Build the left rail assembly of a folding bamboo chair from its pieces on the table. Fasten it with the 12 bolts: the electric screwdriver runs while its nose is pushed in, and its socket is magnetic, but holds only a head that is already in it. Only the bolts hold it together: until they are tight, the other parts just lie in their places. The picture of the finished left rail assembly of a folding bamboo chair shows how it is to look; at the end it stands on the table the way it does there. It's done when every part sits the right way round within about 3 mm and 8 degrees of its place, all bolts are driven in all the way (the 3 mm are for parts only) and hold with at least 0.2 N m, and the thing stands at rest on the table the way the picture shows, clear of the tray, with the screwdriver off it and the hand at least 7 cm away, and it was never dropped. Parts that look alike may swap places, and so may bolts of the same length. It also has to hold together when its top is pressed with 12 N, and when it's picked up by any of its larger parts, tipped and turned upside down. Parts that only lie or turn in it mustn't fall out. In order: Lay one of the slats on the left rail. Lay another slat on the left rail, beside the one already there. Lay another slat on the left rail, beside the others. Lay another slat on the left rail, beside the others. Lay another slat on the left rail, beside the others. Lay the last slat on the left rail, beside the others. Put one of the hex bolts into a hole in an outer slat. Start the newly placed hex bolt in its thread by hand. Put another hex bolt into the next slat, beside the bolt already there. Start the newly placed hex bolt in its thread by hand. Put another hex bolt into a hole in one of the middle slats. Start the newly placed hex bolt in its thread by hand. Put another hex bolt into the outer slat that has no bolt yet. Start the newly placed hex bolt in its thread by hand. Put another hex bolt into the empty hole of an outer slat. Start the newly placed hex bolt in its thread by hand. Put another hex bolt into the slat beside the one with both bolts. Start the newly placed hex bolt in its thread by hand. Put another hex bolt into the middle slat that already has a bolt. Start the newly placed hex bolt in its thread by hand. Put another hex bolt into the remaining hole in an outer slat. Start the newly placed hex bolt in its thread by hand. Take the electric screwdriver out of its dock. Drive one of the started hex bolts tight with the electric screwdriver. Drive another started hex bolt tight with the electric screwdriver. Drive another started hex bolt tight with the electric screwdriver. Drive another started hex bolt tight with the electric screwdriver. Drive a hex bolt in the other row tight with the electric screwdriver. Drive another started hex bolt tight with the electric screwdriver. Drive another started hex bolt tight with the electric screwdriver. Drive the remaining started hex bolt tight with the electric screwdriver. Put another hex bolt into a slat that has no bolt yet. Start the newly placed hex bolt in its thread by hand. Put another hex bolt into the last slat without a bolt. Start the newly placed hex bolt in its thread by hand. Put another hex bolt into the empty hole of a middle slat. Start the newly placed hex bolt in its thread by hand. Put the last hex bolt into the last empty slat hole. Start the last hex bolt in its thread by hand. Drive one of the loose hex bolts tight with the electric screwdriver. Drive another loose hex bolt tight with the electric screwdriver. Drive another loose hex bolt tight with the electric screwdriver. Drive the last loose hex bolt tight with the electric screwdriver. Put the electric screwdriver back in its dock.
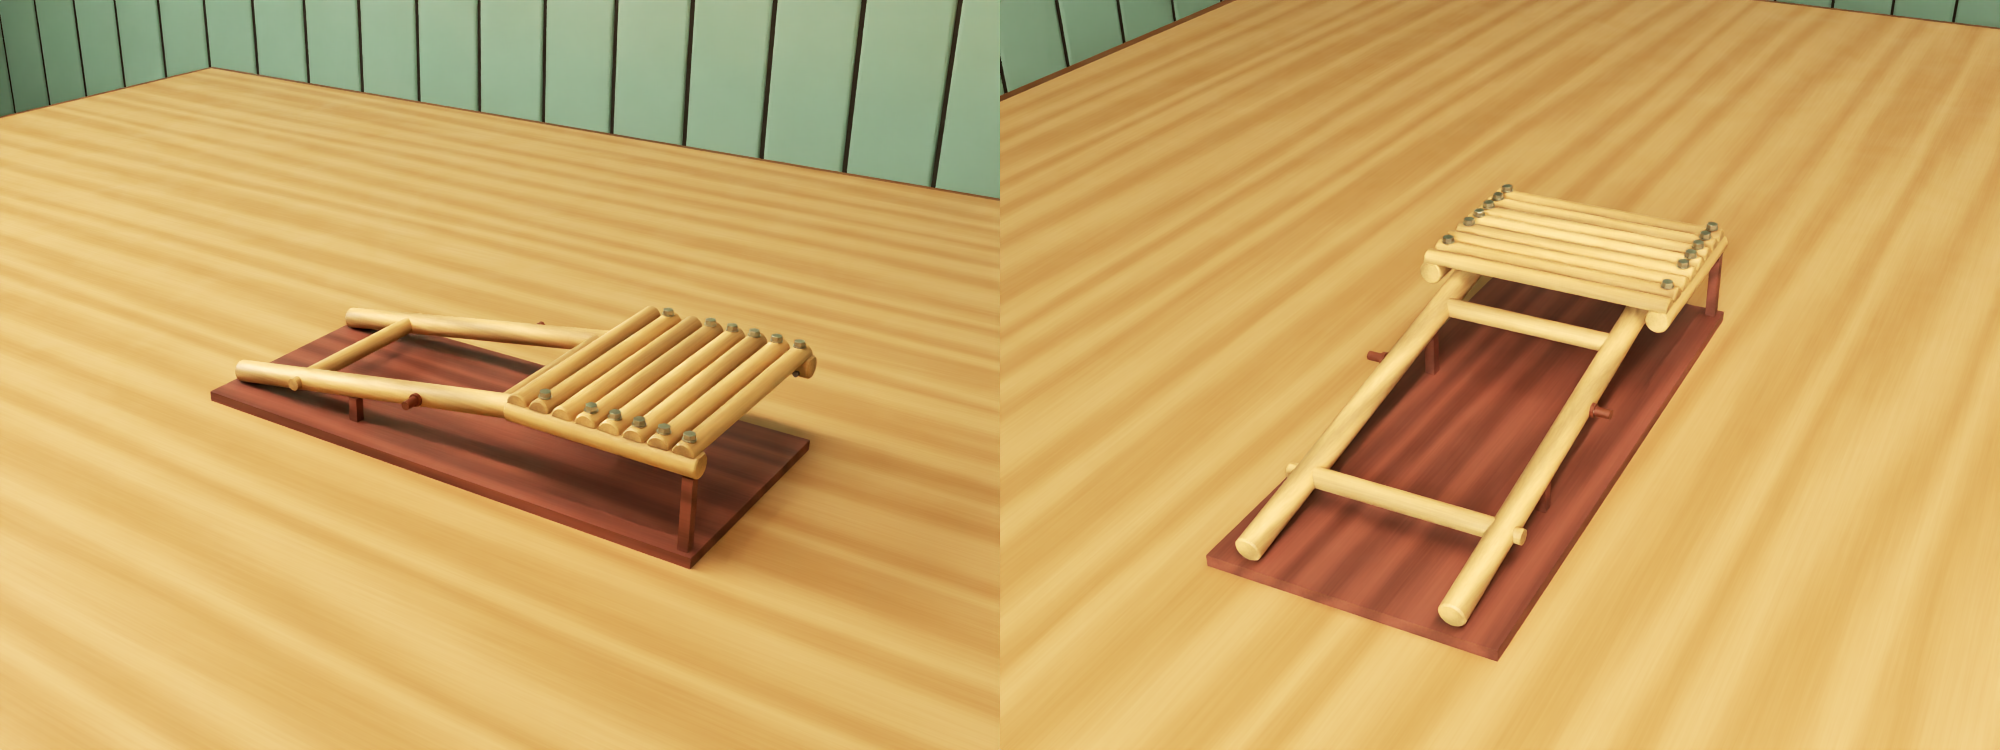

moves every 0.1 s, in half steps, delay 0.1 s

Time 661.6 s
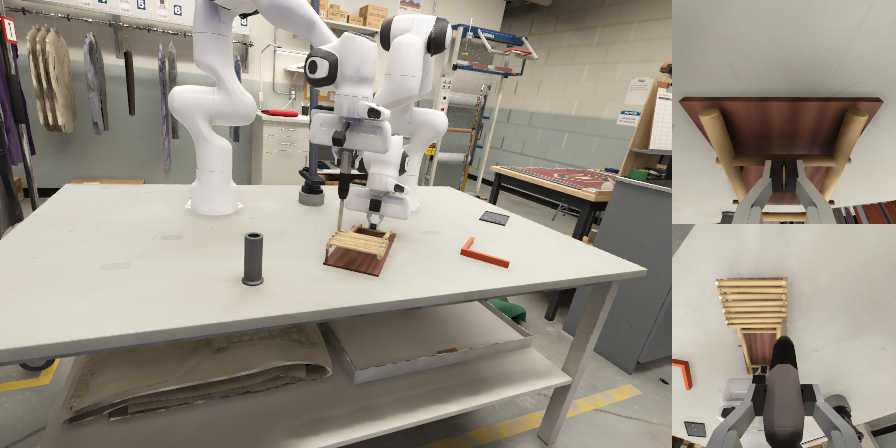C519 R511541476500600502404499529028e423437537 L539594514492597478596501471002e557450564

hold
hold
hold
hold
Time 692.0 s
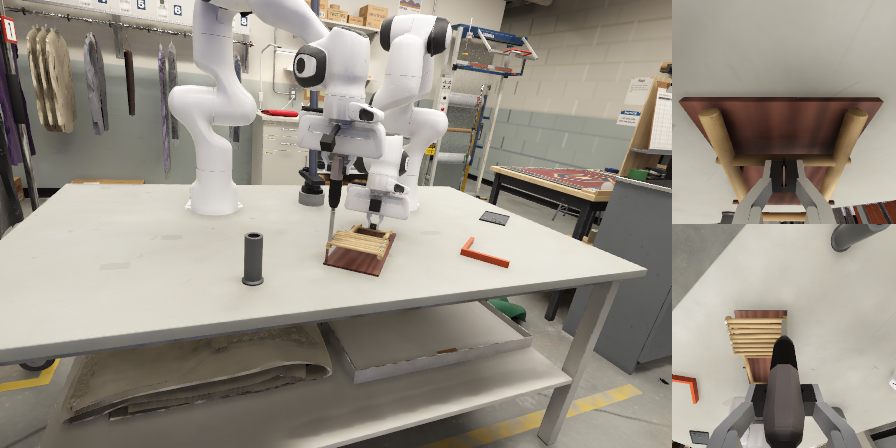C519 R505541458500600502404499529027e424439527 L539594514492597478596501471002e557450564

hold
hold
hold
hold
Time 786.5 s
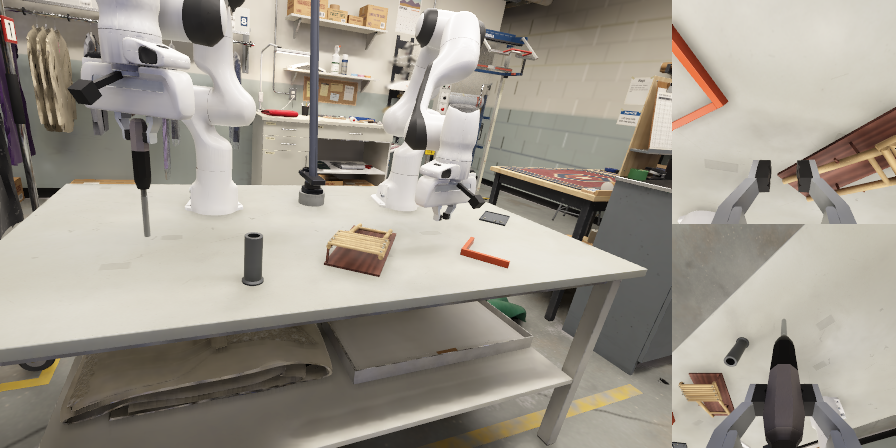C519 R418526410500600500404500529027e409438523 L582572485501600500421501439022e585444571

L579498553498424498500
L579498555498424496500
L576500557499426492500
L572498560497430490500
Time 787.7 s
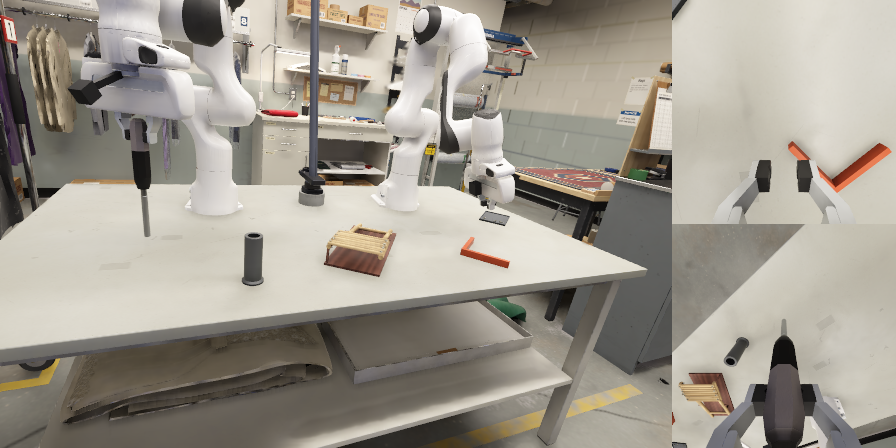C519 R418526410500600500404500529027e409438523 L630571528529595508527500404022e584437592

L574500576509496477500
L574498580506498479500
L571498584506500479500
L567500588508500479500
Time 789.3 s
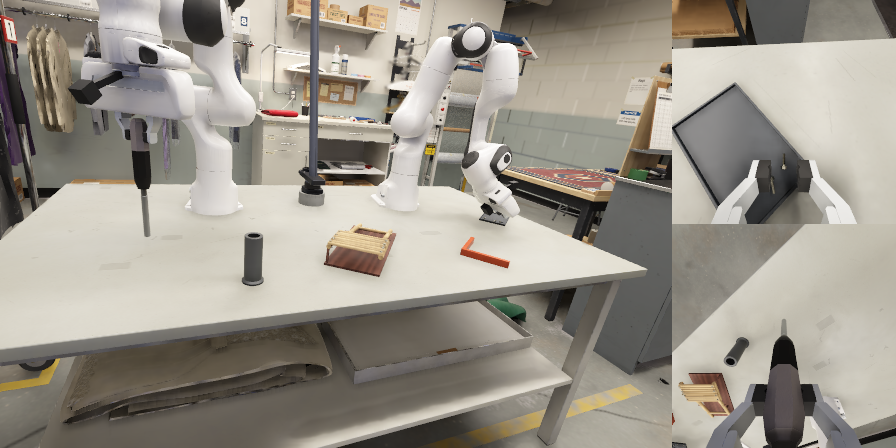C519 R418526410500600500404500529027e409438523 L671592581568571521529500404022e613447588

hold
L498502500
hold
hold
hold
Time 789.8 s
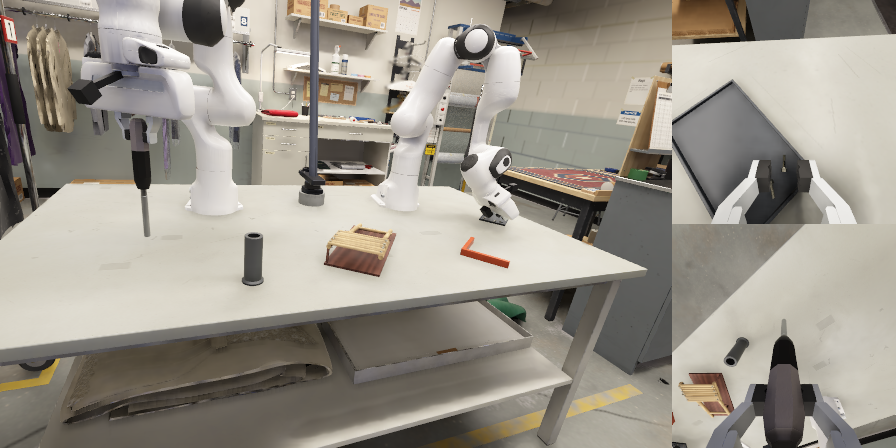C519 R418526410500600500404500529027e409438523 L671594581568570521529500404022e615448587

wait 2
L500502500500500500488
L500504500
L498506500
L500508500
L500508502
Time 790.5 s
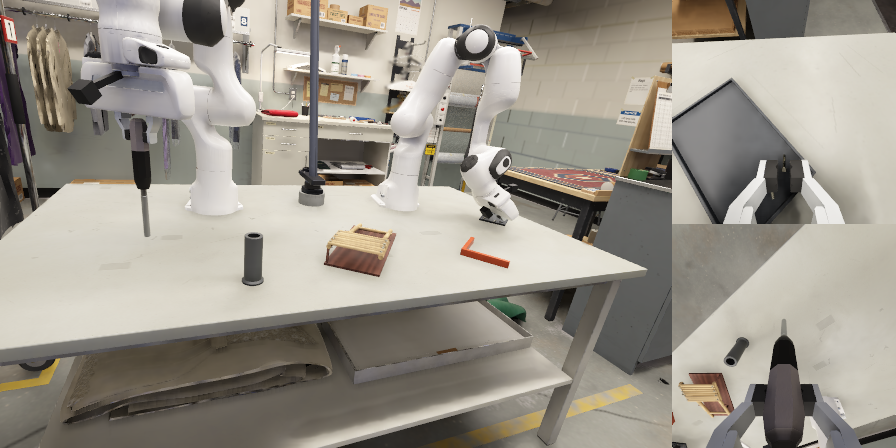C519 R418526410500600500404500529027e409438523 L671595581568570521529500404010e616449586

L500506502
L500504500
L500504500
L502504500
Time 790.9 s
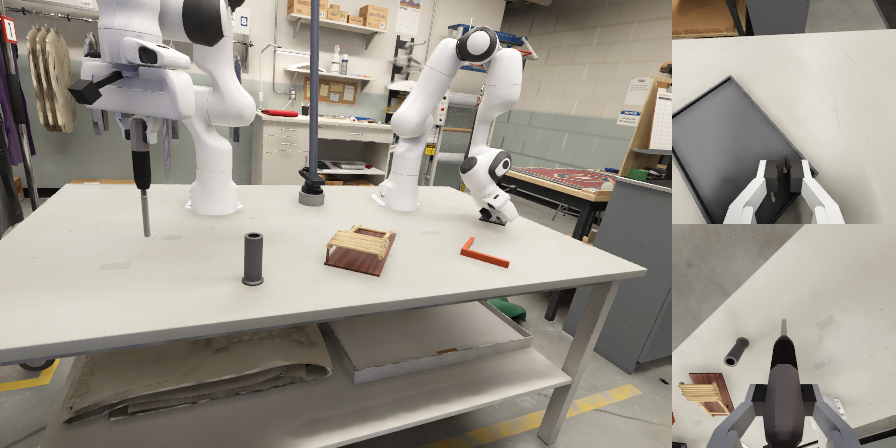C519 R418526410500600500404500529027e409438523 L671596581568570521529500404010e617450585

L502504498
L500504498
hold
L500502500
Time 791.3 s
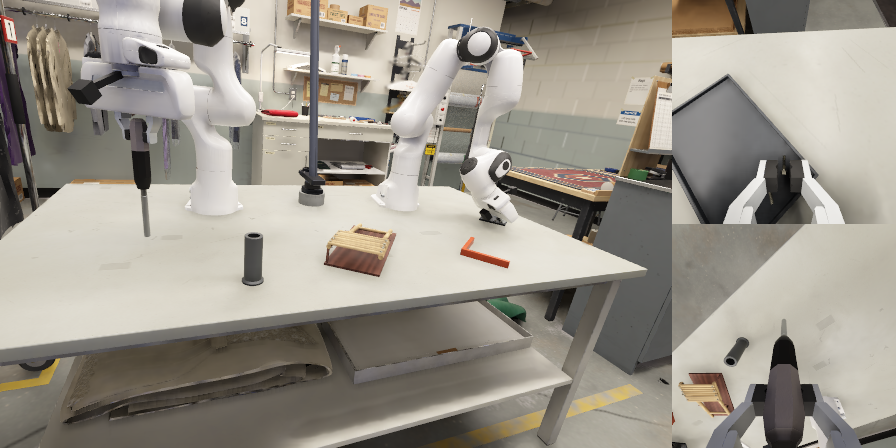C519 R418526410500600500404500529027e409438523 L671597581568570521529500404010e617450585

hold
L500502500
L500502500
hold
hold
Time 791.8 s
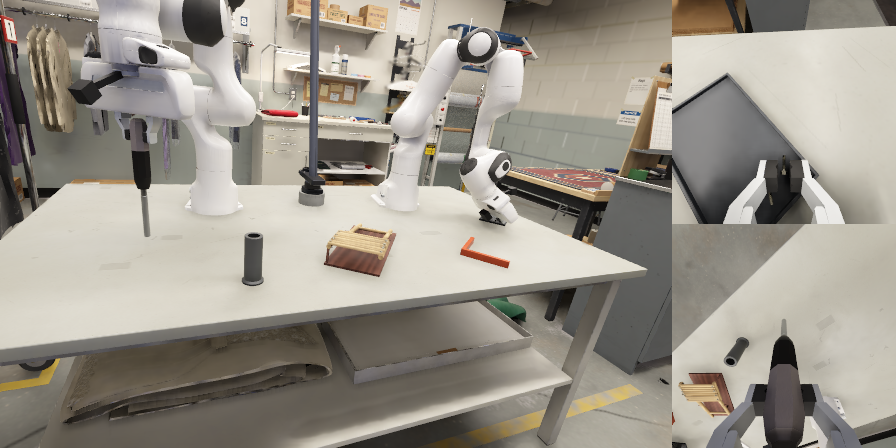C519 R418526410500600500404500529027e409438523 L671598581568570521529500404010e618451585

L502502500
L502502500
L500500500
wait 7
L502500500500500500497
hold
hold
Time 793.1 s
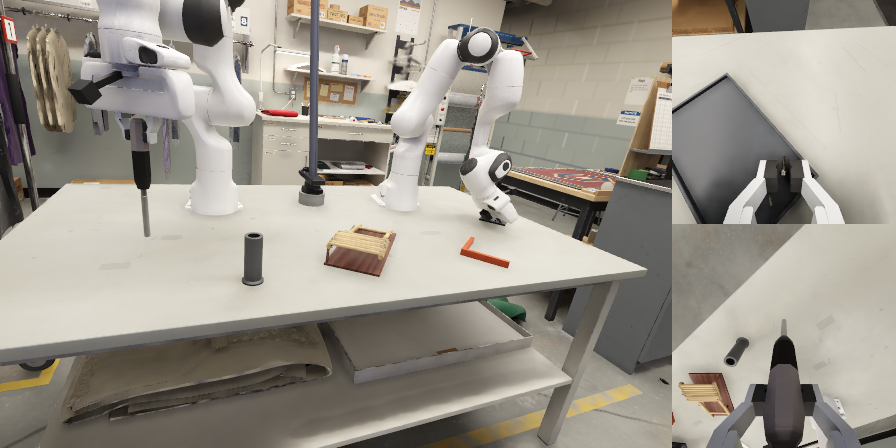C519 R418526410500600500404500529027e409438523 L671598581568570521529500404010e618451585

L500500500500500500497
hold
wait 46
L498498500
L498492498
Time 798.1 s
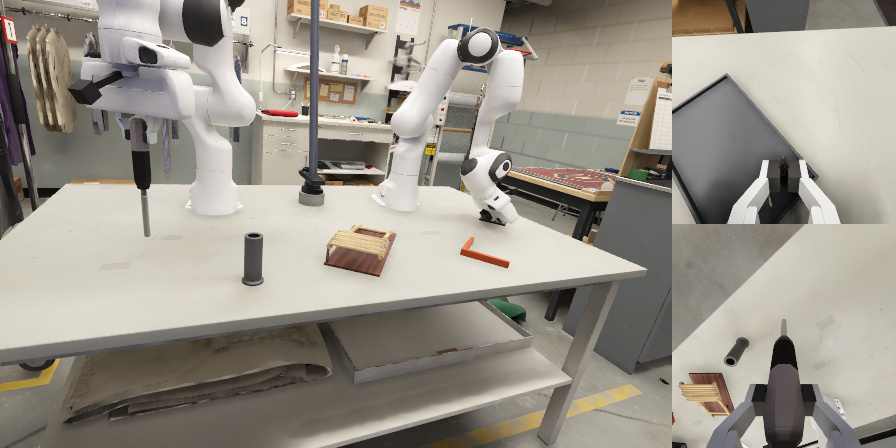C519 R418526410500600500404500529027e409438523 L671598581568570521529500404006e618451585

L496482496
L493474493500500502500
L483468486499502506500
L471468475497504510500
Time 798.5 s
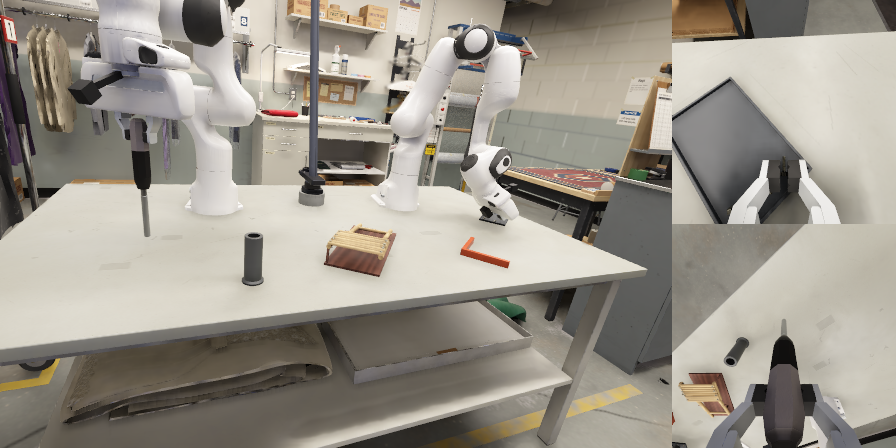C519 R418526410500600500404500529027e409438523 L670594580567571521529501404006e615448586

L458470459497504512500
L446478446496506516500
L435488435496508520500
L427498430493510523500
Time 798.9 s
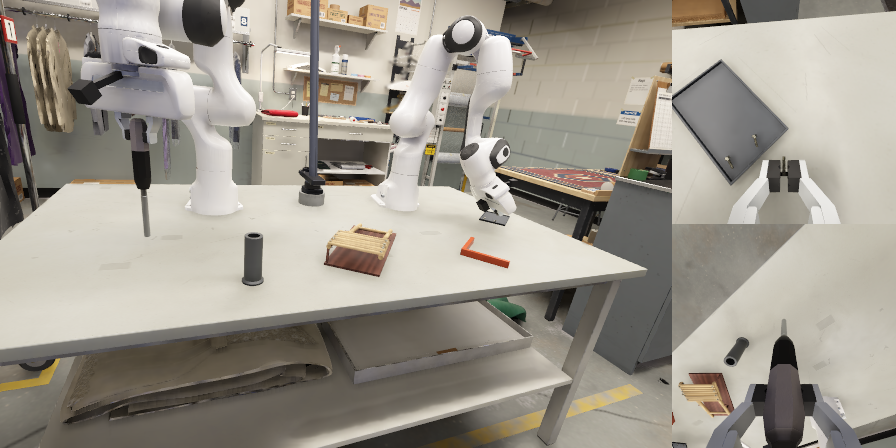C519 R418526410500600500404500529027e409438523 L660588570561578517525501403006e606443589

L422502425493510523500
L422502423495510524500
L422498423495510524500
L420494425495510524500
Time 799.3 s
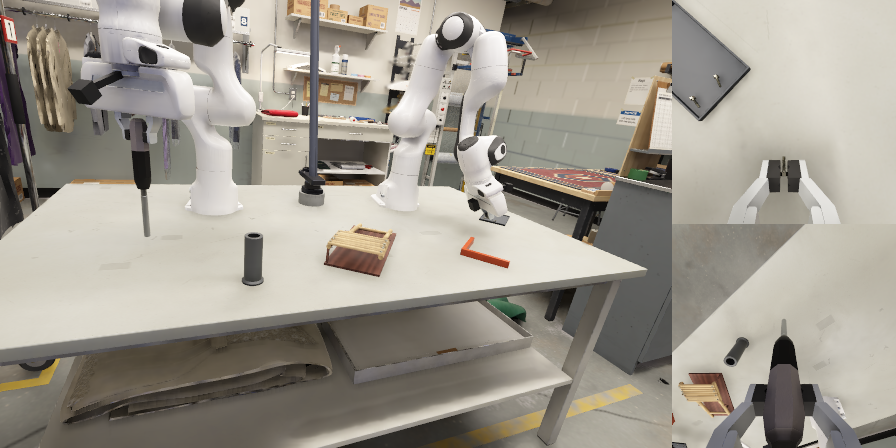C519 R418526410500600500404500529027e409438523 L645588555548587510518501402006e601442587

L416492424495510524500
L416490424497510526500
L418490425497510526500
L420490425495510524500
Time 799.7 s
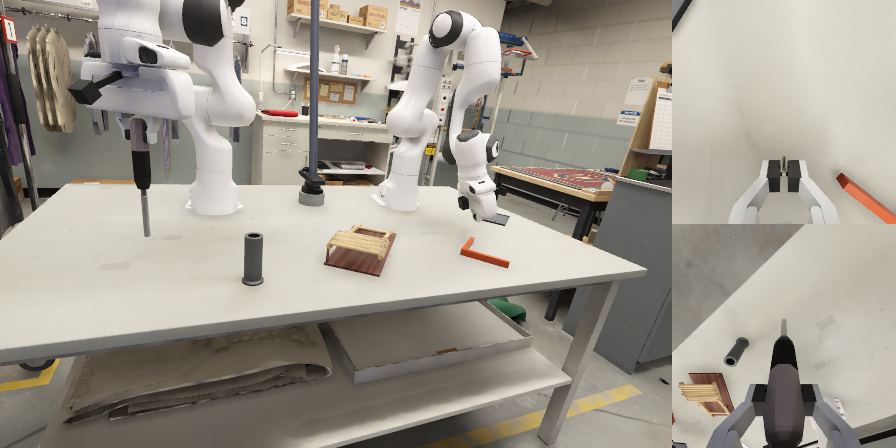C519 R418526410500600500404500529027e409438523 L628586539533594506511502401006e596441585

L421490427497510524500
L424486425497510524500
L424486423497510524500
L422486423497510524500
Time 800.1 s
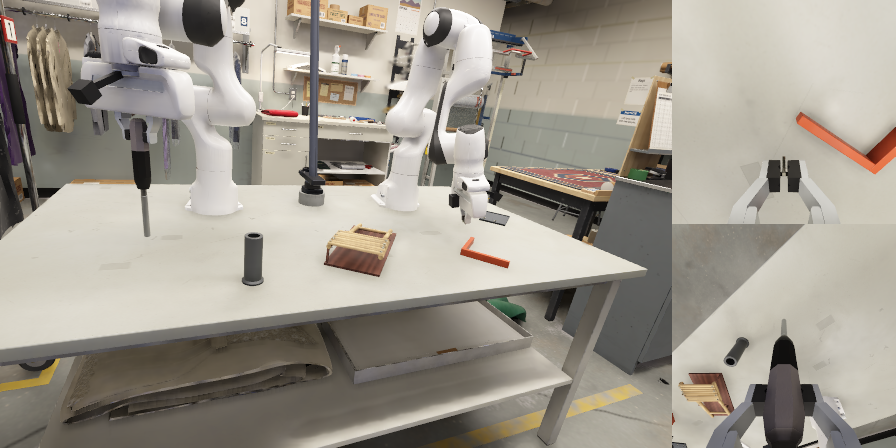C519 R418526410500600500404500529027e409438523 L611584523516599502504502400006e592441583

L422486425499510524500
L423484427499510524500
L425486428499510524500
L425488430502510522500
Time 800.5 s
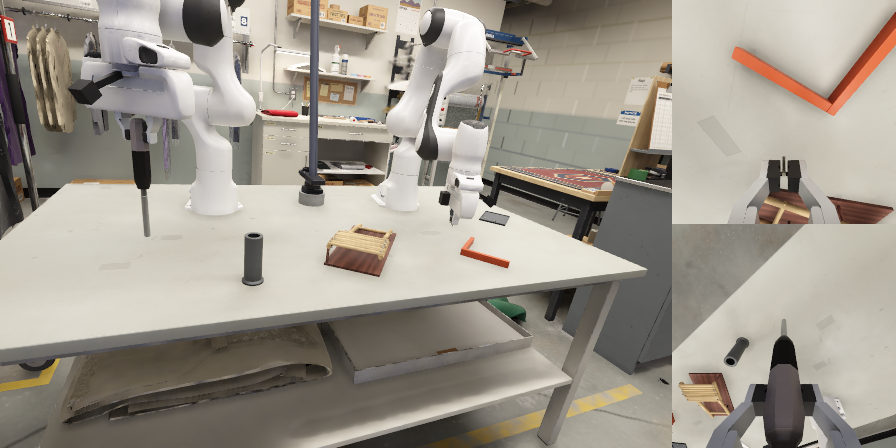C519 R418526410500600500404500529027e409438523 L597581509501600501497501400006e589442579

L423490427502508522500e528520469
L419488427501508524500
L417486429501508524500
L415484428501510524500
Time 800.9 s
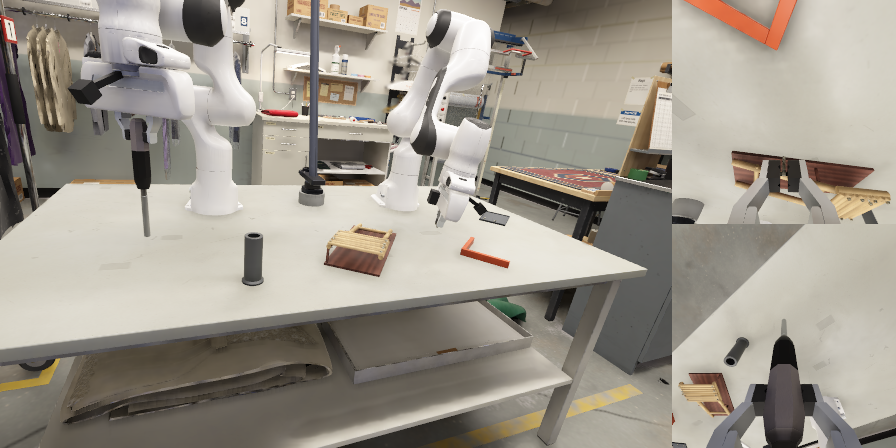C519 R418526410500600500404500529027e409438523 L582579493485599503490502400006e594445572

L415484428503510525500
L418486425503510525500
L420486423503510525500
L424488423503508525500
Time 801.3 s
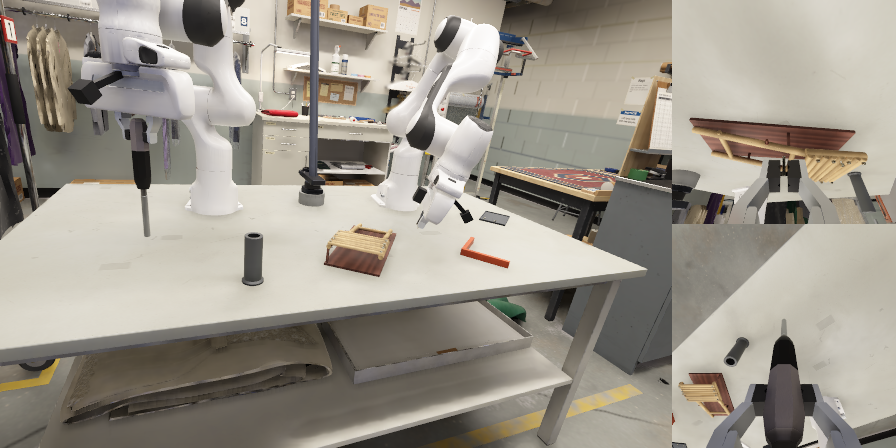C519 R418526410500600500404500529027e409438523 L562575476467594508481501402006e599452563

L423488427506508523500
L427492434506508523500
L432496438504508521500
L445500448502508518500
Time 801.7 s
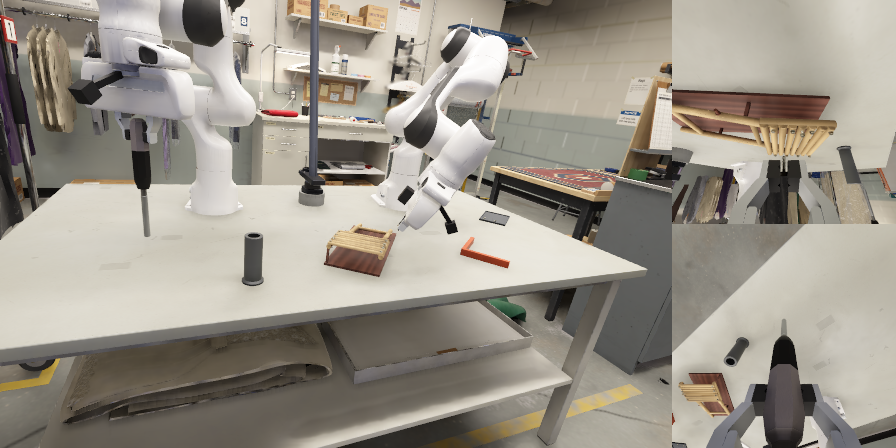C519 R418526410500600500404500529027e409438523 L547573461452587514475502403006e603464551

L454502457502506514500
L469504469503502510500
L482506482501500506500
L493504491
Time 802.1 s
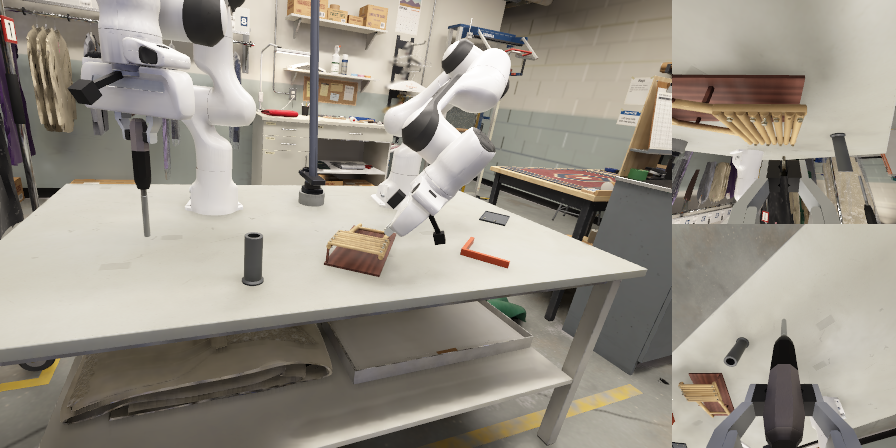C519 R418526410500600500404500529027e409438523 L538573452445582518471501404006e602474543

L498502498
hold
hold
L500500500
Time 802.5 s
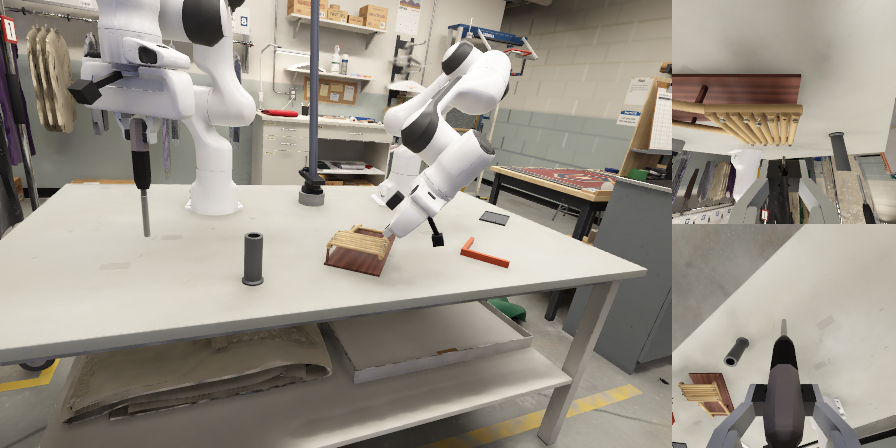C519 R418526410500600500404500529027e409438523 L537574452445582517471501404006e602476542

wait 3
L500502500
L500506500
L500512498
L502522498
L502528498
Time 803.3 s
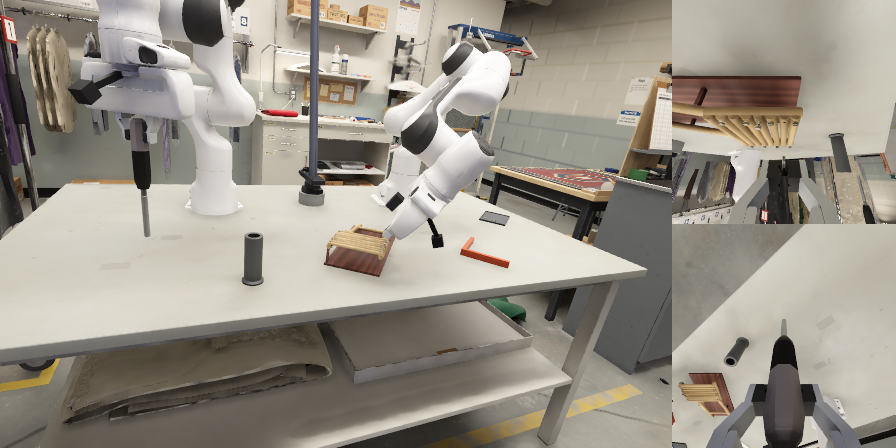C519 R418526410500600500404500529027e409438523 L538575452445582517471501404006e602476542

L502530500
L502524500
L502518500
L502510500
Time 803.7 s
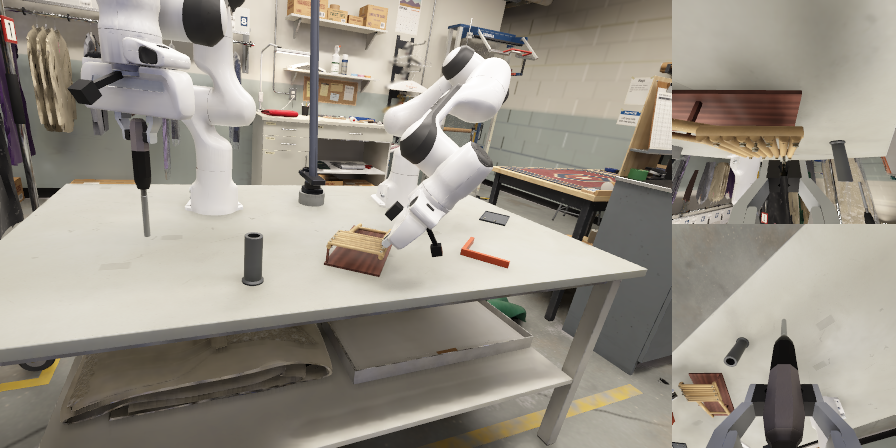C519 R418526410500600500404500529027e409438523 L538581452445581517471501404006e602479540

L500506500
hold
L500502500
hold
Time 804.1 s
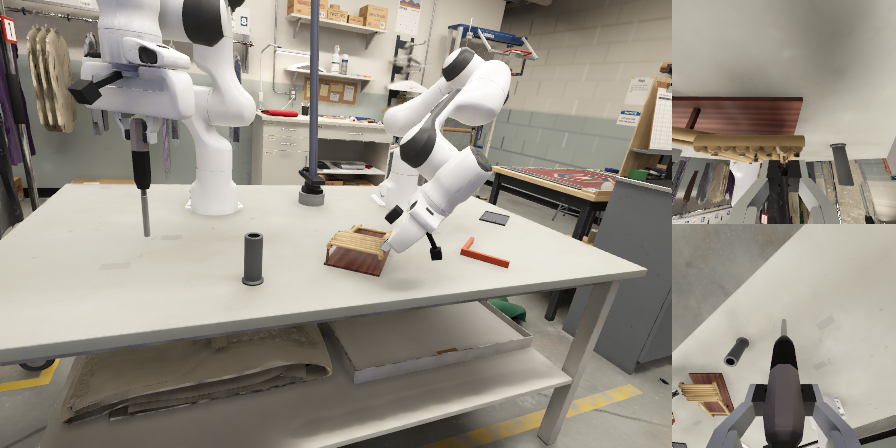C519 R418526410500600500404500529027e409438523 L538582452445581517471501404006e603480539

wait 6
L500502500
hold
L500504502
hold
L500502500
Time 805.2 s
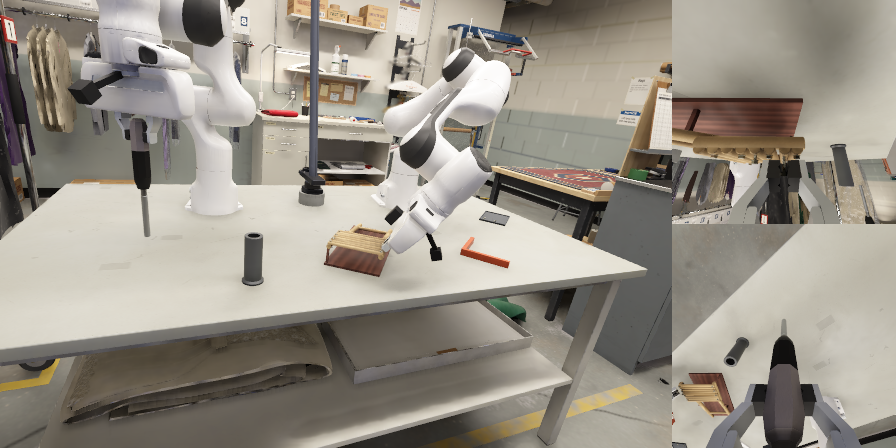C519 R418526410500600500404500529027e409438523 L538583452445582517471501404006e603480539

L500502498
hold
hold
hold
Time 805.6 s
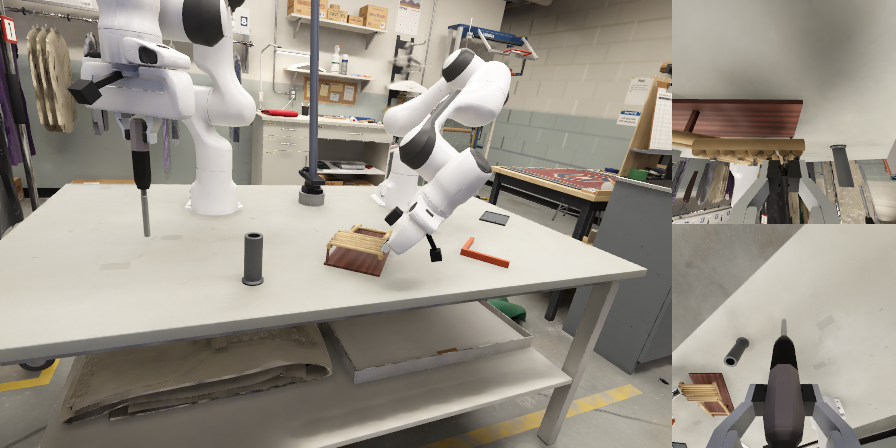C519 R418526410500600500404500529027e409438523 L538583452445582517471501404006e603481539

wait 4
L500502500
L502504500
L502506502
L502506502
L500506502
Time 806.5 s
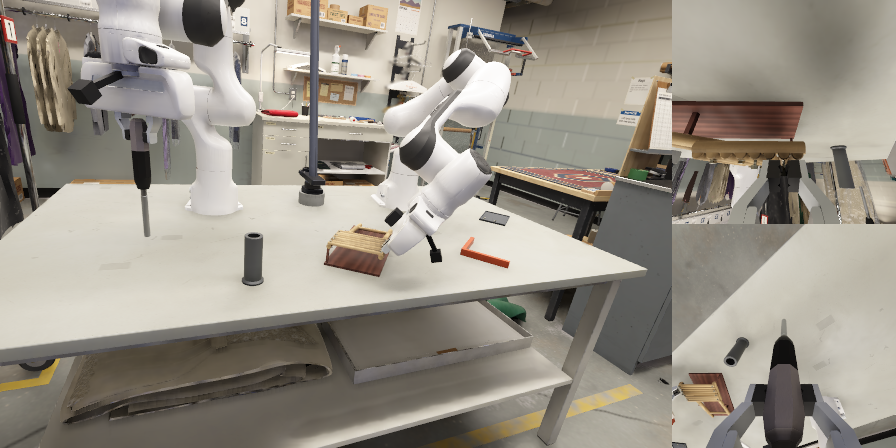C519 R418526410500600500404500529027e409438523 L538584452445582517471501404006e603481539

hold
L500502502
L500502502
hold
hold
